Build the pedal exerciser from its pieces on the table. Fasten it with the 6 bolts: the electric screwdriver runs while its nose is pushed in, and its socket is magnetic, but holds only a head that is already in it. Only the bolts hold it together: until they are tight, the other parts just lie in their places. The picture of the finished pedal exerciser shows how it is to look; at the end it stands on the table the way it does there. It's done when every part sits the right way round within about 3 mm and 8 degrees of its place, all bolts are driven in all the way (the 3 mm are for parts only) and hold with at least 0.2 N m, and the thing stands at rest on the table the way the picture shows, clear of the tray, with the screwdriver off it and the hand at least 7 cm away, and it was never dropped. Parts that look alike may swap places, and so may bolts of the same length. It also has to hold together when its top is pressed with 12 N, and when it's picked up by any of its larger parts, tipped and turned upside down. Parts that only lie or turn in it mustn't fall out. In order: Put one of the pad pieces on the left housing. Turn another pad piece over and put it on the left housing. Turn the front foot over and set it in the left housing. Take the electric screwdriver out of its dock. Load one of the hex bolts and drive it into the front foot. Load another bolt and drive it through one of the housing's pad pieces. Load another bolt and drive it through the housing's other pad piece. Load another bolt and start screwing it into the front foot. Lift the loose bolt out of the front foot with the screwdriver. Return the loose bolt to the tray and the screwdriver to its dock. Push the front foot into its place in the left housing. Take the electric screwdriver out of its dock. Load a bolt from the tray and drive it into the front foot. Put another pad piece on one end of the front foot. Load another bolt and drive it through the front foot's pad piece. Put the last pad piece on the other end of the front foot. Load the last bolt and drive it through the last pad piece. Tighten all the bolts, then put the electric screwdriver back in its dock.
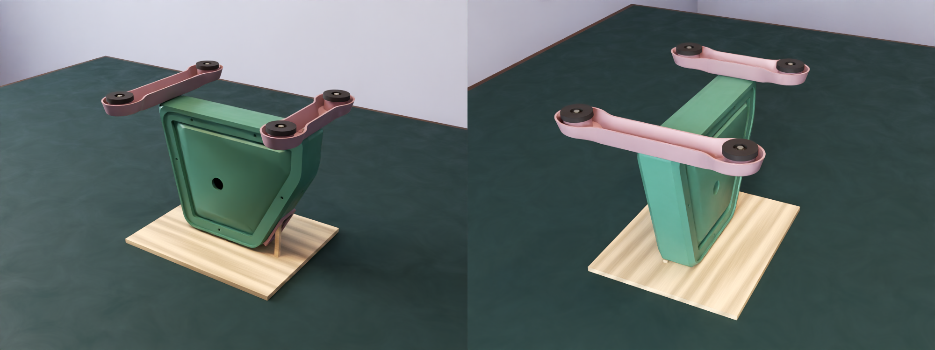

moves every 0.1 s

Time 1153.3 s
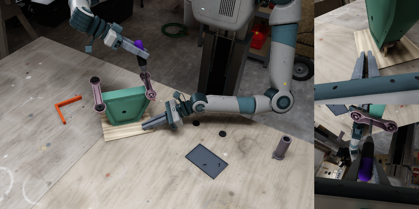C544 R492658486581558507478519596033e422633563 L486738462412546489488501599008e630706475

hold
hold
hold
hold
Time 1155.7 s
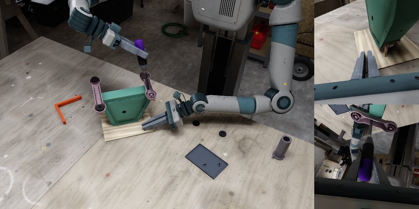C544 R491658487582556506479521595032e421634566 L486738462412545489488501599008e630706475

hold
hold
hold
R496502506
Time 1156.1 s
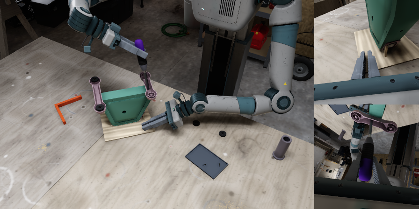C544 R491658487583556505479521595033e421634566 L486738462412545489488501599008e630706475

R495503507500499499500
R494503508499499498500
R494503508
R494503508499499498500
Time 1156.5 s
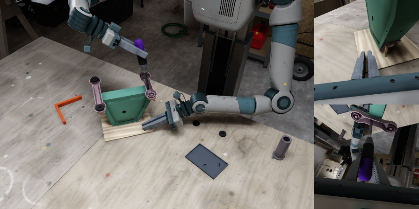C544 R491658488583556505479523595032e421634567 L486738462412546489488500599008e630706475

hold
R494503507
hold
hold
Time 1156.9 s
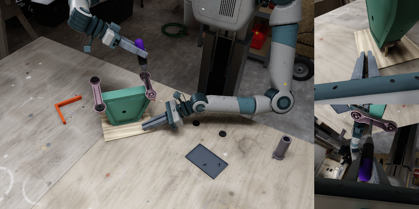C544 R491658488583555504480523595033e421635568 L487738462412546489488500599008e630706475

hold
hold
hold
hold
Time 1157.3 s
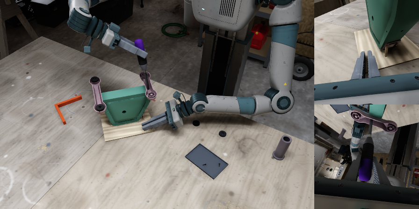C544 R490658488584555505479523595033e421635568 L486738462412545489488501599008e630706475

hold
hold
hold
R494504507
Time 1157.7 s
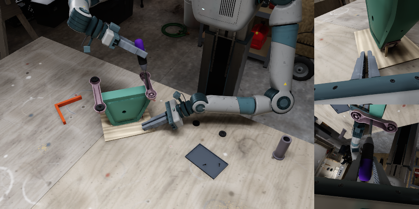C544 R490658488584555504480523595033e421635568 L486738462412545489488501599008e630706475

R494505509
R493504510499498500500
R492505510499499499500
hold
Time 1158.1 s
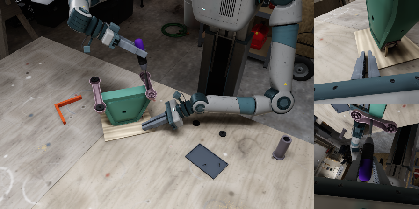C544 R490658488584555504480524595033e421635569 L487738462412546489488500599008e630706475

hold
hold
hold
hold
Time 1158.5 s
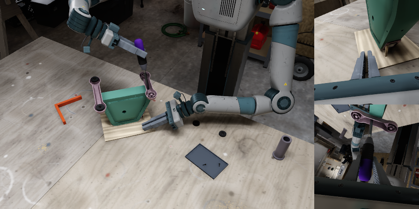C544 R490658488584554504481524595033e421636569 L487738462412545489488501599008e630706475

hold
hold
hold
hold
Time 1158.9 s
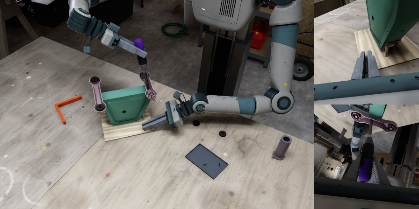C544 R490658488584554504480524595033e421635569 L487738462412546489488500599008e630706475

hold
hold
R493504508
R493505509
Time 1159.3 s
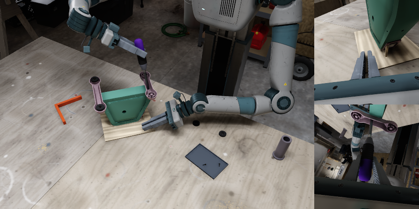C544 R490658488584554504481524595033e421635569 L487738462412545489488501599008e630706475

hold
R492506509499498500500
hold
R491507509499498500500
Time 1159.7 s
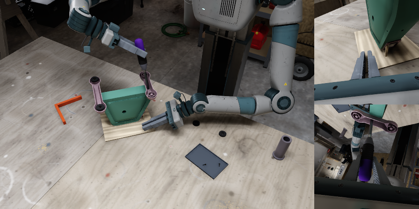C544 R490658488584554503481525595033e421636570 L487738462411545489488501599008e630706475

R491507510499498500500
R491508510
hold
R491506509
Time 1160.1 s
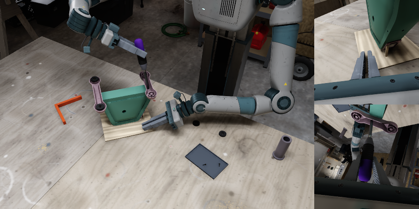C544 R490659489584553504480525595033e421636570 L487737462411545489488501599008e630706475

hold
R492507508
R491506508
hold
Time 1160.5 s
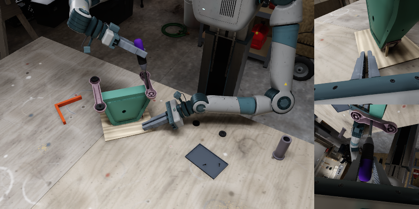C544 R490659489584554505478525594033e421636569 L487737462411545489488501599008e630707475

R491506508499500499500
hold
hold
R490506507
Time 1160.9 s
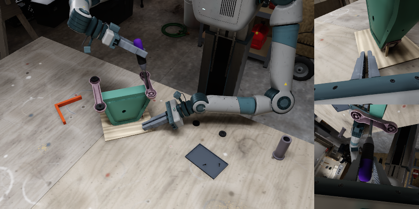C544 R490659489584554505479525594033e421636569 L487737462411545489488501599008e630707475

hold
R491507509
R492508509499500500500
R492508510498500500500
